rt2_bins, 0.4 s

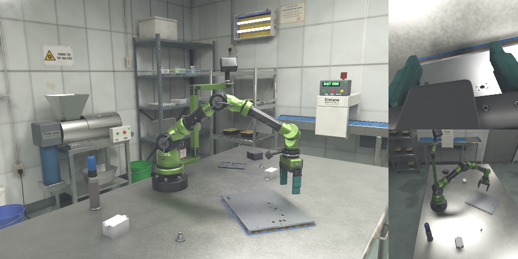R 500 185 821, 0 0 -100, 77 -64 0, 94. Camera 948 -901 1259, -65 74 -18, 75 66 -2

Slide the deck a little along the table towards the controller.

0 134 124 99 128 128 137 0
